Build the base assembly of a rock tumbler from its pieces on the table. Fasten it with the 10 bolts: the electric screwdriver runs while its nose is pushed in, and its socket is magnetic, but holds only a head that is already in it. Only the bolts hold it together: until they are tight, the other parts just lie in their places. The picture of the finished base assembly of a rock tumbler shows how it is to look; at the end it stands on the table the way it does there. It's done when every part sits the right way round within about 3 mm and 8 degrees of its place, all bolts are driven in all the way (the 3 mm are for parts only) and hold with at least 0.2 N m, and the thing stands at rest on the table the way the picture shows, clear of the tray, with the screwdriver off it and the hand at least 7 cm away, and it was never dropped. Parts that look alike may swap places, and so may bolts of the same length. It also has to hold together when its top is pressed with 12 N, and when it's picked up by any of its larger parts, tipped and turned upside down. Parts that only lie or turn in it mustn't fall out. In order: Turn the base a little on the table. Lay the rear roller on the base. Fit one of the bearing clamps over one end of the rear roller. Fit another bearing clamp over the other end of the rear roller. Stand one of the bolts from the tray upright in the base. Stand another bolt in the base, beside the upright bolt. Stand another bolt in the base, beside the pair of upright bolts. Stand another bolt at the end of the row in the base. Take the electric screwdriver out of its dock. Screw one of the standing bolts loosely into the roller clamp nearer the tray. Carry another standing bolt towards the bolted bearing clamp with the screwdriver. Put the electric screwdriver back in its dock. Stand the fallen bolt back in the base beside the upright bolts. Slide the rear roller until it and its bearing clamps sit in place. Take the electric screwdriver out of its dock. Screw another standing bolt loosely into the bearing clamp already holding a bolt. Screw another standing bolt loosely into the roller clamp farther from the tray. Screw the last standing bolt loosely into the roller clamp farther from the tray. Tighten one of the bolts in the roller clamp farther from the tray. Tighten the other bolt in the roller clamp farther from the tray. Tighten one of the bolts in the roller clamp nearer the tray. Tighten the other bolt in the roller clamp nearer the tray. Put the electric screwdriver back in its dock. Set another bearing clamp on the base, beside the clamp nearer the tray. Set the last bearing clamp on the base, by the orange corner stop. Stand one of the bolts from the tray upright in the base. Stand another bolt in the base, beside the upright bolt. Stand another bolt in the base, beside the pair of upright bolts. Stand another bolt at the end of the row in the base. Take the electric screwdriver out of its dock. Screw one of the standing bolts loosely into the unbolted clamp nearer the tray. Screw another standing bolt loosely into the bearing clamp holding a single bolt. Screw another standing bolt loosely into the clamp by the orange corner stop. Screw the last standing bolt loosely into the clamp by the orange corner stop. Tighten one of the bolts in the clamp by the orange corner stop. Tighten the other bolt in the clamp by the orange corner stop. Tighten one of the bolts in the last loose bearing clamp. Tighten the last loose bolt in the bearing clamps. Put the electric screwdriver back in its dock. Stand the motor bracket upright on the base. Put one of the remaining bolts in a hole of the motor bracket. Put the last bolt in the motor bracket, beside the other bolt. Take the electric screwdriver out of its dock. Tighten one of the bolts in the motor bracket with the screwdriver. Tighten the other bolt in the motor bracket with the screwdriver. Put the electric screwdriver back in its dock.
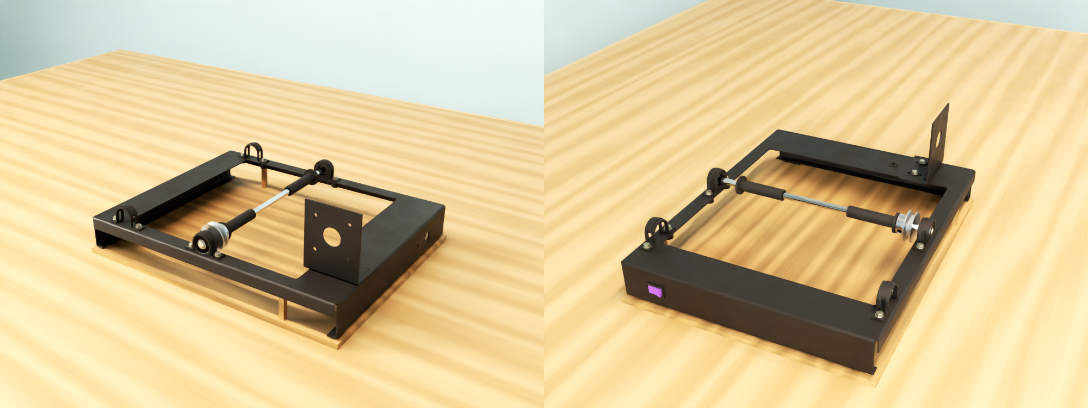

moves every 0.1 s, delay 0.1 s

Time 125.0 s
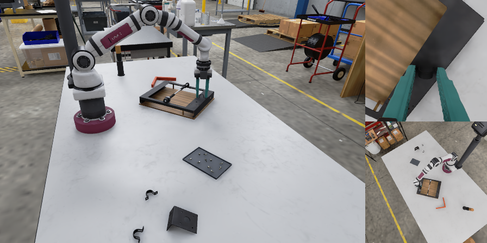C532 R524632524500600500600500501032

R500500500499500500494
R500500500500500500494
R500500500500500500494
hold
hold
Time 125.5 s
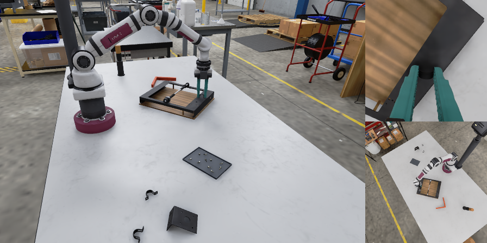C532 R524632523500600500600500501022

R500500500500500500494
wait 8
R500499501
R500493503500501500500
R498488507500503500500
R494486515500506500500
R489486524500510501500
